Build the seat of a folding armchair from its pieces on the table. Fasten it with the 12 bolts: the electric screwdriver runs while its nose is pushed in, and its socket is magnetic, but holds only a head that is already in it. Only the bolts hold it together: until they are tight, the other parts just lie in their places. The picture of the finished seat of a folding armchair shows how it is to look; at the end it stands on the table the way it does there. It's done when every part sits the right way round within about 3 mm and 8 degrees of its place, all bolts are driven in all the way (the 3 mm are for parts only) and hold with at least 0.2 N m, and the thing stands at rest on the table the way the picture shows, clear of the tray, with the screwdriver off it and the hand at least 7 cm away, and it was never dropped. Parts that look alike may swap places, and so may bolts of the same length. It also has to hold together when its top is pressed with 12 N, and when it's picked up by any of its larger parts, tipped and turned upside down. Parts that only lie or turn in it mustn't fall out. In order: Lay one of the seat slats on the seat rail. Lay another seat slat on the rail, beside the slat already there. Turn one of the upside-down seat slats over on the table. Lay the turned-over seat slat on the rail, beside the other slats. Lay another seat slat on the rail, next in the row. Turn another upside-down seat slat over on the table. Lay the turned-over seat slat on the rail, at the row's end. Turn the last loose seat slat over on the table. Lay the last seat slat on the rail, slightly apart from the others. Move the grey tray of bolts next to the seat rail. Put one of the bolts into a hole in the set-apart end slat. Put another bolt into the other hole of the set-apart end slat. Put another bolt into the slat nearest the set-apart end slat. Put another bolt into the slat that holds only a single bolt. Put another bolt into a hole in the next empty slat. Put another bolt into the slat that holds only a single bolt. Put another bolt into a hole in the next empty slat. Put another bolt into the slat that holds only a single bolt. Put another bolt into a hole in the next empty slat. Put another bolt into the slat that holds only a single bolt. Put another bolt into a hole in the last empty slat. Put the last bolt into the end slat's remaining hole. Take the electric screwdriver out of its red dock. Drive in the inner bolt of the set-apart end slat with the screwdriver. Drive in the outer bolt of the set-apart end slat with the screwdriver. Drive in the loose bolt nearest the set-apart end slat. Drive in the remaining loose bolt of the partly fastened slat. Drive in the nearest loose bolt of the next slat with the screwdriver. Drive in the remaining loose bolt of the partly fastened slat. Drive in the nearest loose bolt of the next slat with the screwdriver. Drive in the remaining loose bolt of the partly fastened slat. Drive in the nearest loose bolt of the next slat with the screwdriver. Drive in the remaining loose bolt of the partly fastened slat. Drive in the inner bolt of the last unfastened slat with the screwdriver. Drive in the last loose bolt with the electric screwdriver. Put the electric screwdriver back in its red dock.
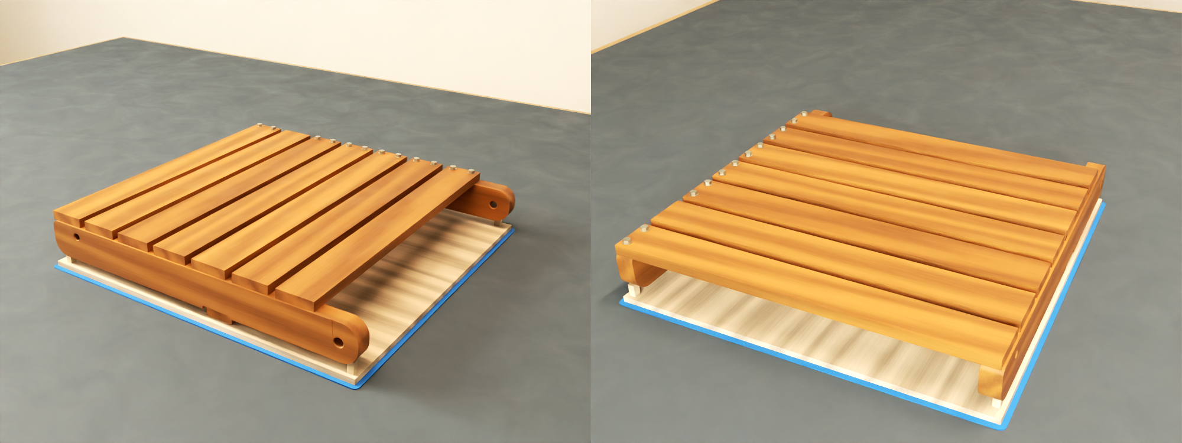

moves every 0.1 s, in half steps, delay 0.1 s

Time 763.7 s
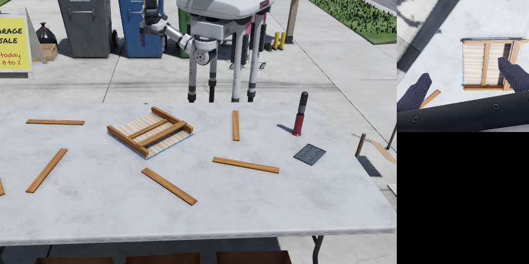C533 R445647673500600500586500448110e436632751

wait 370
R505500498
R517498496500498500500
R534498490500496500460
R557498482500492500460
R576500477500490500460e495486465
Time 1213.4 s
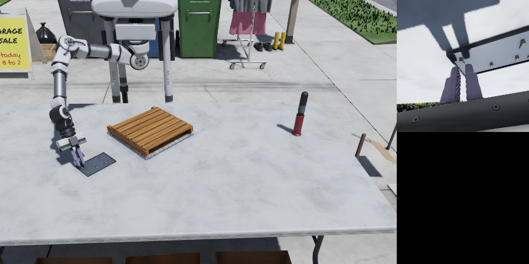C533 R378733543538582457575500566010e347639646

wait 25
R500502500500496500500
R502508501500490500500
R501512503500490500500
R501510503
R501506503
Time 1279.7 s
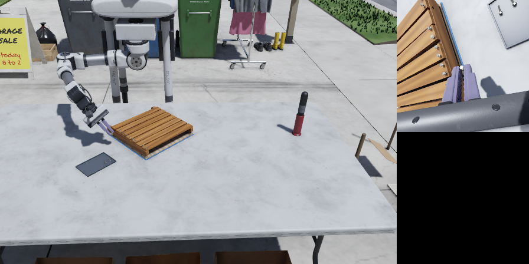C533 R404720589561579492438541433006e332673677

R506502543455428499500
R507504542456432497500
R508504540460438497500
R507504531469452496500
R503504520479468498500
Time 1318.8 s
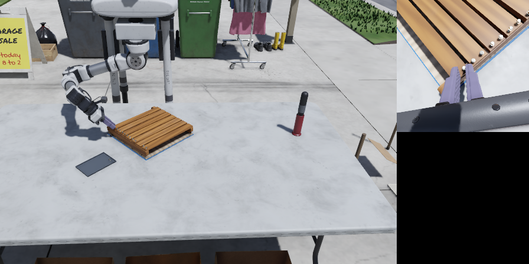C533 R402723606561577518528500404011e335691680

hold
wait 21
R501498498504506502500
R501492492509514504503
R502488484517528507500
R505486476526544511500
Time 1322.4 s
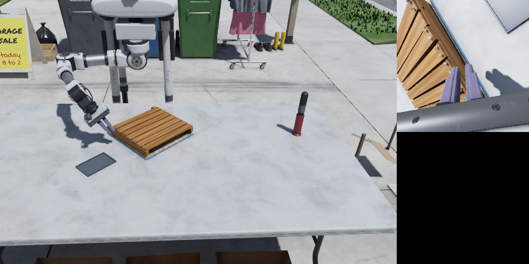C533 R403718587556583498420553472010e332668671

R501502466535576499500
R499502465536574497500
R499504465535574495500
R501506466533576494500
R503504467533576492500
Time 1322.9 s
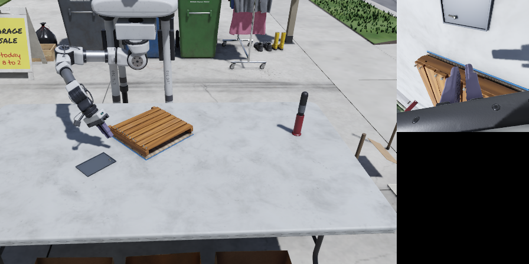C533 R404719578553584487428552546010e334657667

R503506467532576489500
R504510465531576487500
R506512464532576485500
R504514463531574482500
R502516464531574482500
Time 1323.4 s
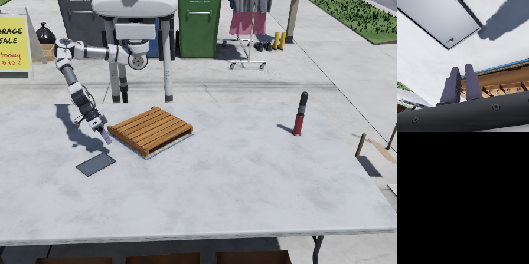C533 R405722567549583475492532594010e339644659

R501520466529574482500
R503526467528574479500
R504530469525566480500
R504534474522554483500e519492469
R502530484513538488500
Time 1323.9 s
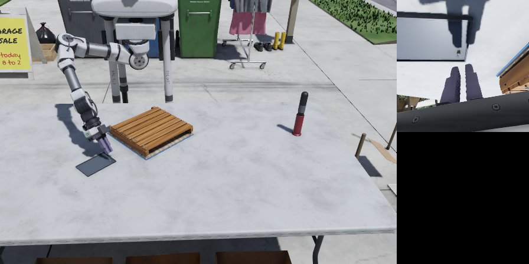C533 R406730559546582466554505584010e345638650

R500522494507520492500
R500510500503508497500
hold
hold
R500500500
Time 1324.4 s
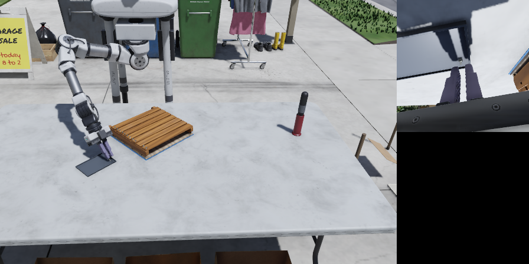C533 R406733558545582465562500579010e346638649

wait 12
R500502500500502500500
R499508502500504500500
R499510502
R497508501
R497506501
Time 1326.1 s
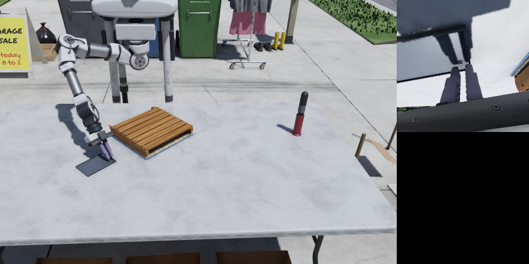C533 R406734558545582464563500578010e346638648

R496504498
R495502496
hold
R499502497
R499504497
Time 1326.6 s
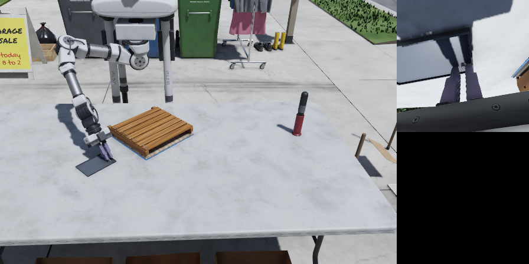C533 R405735558545582464563500578010e346639648

R499506497
R501506498
hold
hold
R500502500501502498490
hold
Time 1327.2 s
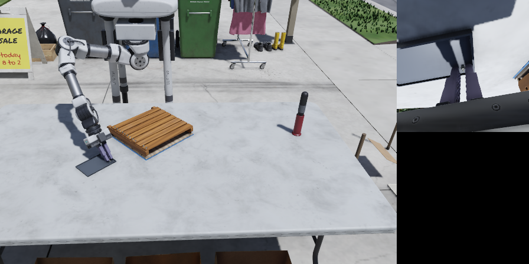C533 R405736557544582464563500578010e346639647

R500502500500500500500
hold
hold
hold
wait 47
R501498503500498500500
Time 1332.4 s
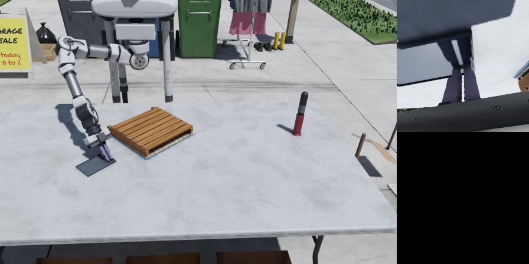C533 R405736557545582464563500577006e345640648

R502486505497494501500
R501468509493486506500
R500448517488468513500
R497440524482452517500
R492444531477438519500
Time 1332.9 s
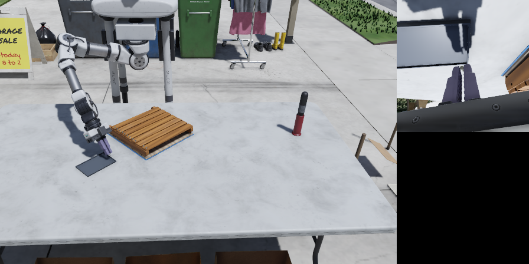C533 R405728560545582466549509587006e344637651

R492456536473430519500
R493466538470426520500
R494472536470424520500
R495478535469424518500
R495484535468424515500
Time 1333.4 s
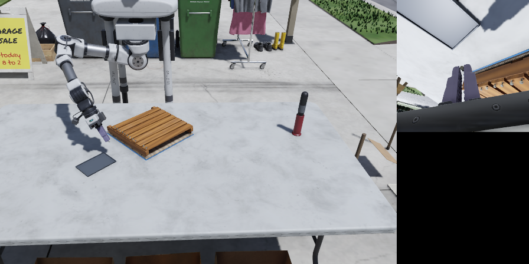C533 R403717570549584476482537591006e338643662

R494488536469422513500
R496490537468422511500
R498490536466424510500
R500490537467424508500
R498492538465424505500
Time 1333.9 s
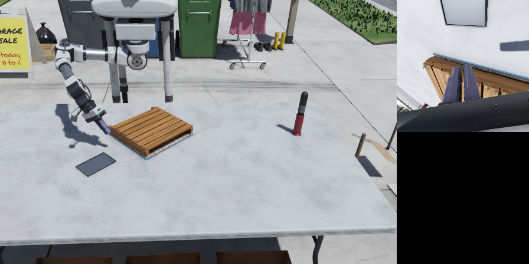C533 R402713581553584488423554535006e333656670

R496496537464424505500
R496496535464424503500
R496496535463424500500
R494498536464424498500
R494500536463426496500
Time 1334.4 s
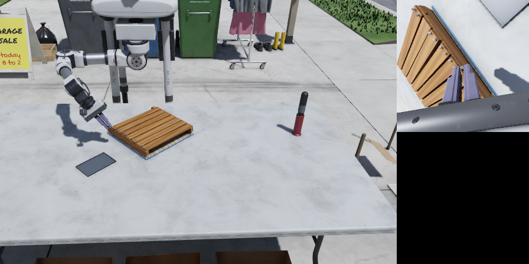C533 R400712591557582499424551459006e332668675

R496504537461426495500
R498506538462426493500
R496508537461426491500
R496510537459426490500
R498514538460428488500
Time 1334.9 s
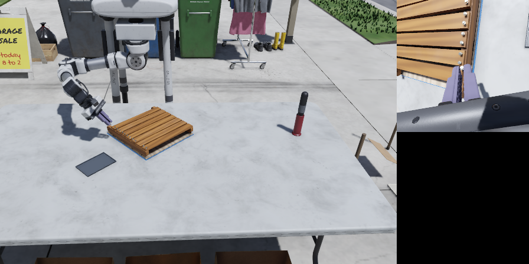C533 R399714601560580509476529407006e332681679

R498518536462430487500
R500524532467438486500
R501526524472452489500
R500522515481470492500
R499514508491484496500
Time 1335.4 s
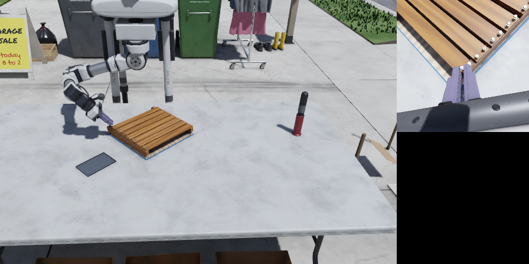C533 R399720608562577517525501403006e335692682

hold
R500502500500498500500
hold
hold
hold
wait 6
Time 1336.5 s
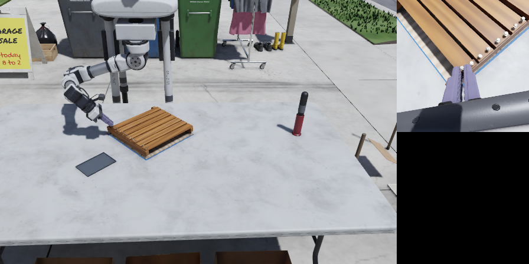C533 R399721609562577518528500404006e335693682

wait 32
R499502502
R497502501
R498504499
R498506499
R498508499
R498506499
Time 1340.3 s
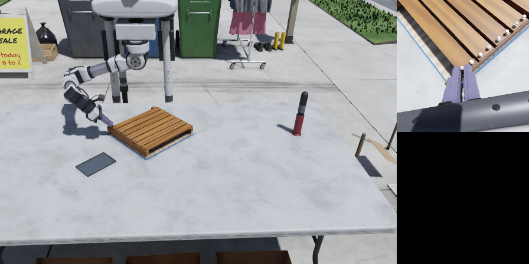C533 R398722609562577518528500404006e335694683

R500506500
R500506500499500502500
hold
hold
hold
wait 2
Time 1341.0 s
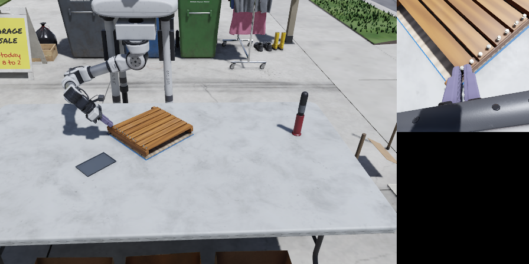C533 R398722609562577518528500404006e335694683

hold
hold
hold
hold
hold
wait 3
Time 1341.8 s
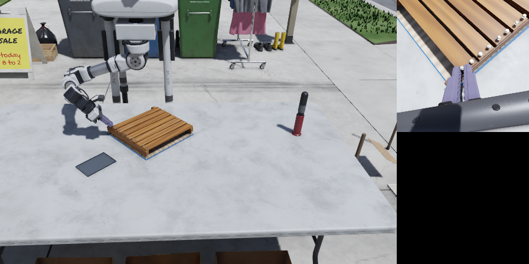C533 R398722609562577518528500404006e335694683

hold
hold
hold
hold
hold
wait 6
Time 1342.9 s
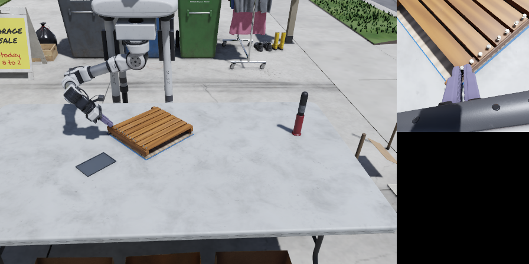C533 R398722609562577518528500404006e335694683

hold
hold
hold
hold
hold
hold
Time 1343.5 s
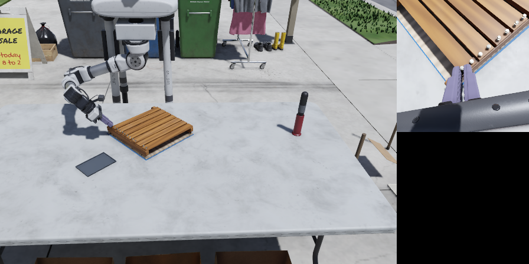C533 R398722609562577518528500404006e335694683

hold
hold
hold
hold
hold
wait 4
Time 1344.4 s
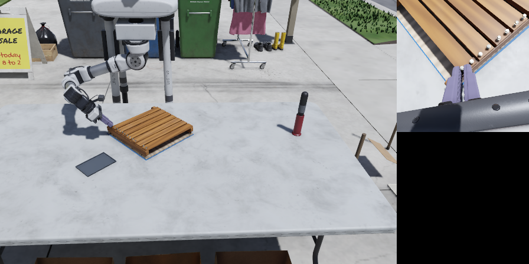C533 R398722609562577518528500404006e335694683

hold
hold
hold
hold
hold
hold
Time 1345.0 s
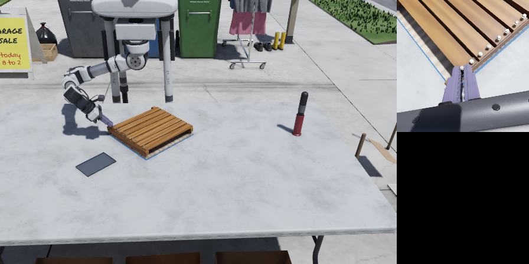C533 R398722609562577518528500404006e335694683

hold
hold
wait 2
R500504500
R502502501
hold
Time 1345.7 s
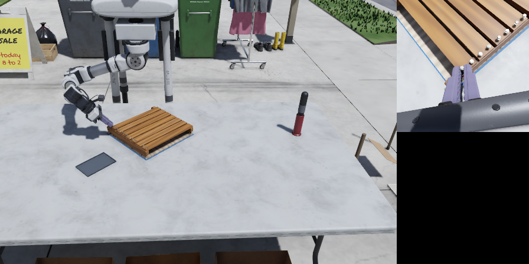C533 R398722609562577518528500404006e335694683

R502500501
R502500501
R502502501
R503504499
R503504499
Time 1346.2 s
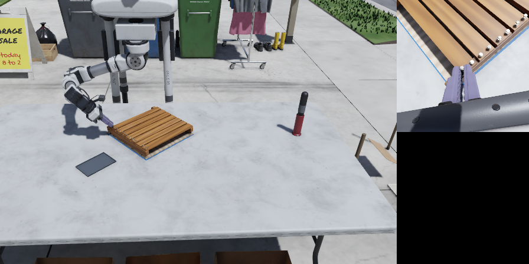C533 R399722609561577518528500404006e335694683

hold
hold
hold
hold
R500502500500500500515
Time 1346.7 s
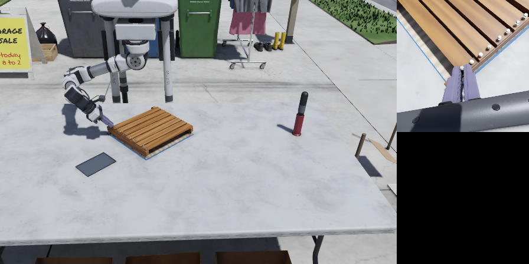C533 R399722609561577518528500404006e335694683

R500502500500500500505
hold
hold
hold
hold
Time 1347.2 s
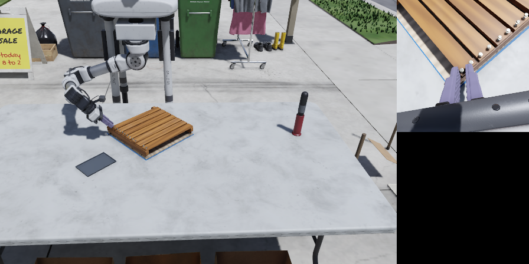C533 R399723609561577518528500404011e335694683

hold
hold
hold
hold
hold
